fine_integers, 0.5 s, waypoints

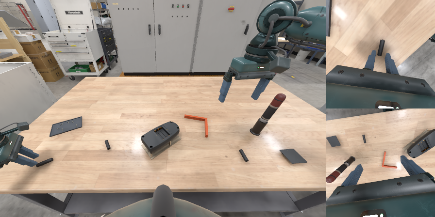R 448 -251 1046, 0 0 -100, -13 99 0, 108. L 357 516 808, 12 -20 -97, -85 -52 0, 27. Base. Head 0 39. Camera 115 0 1264, 78 0 -63, 0 -100 0
44796,-25112,104589,-1983,31353,-37,10831,35695,51581,80848,26245,-14761,3048,2703,0,0,0,2,6789

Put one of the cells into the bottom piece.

44801,-25114,104585,-1982,31354,-36,10831,37632,48784,78876,28104,-15837,-2855,2703,6,-9,0,-5,6788
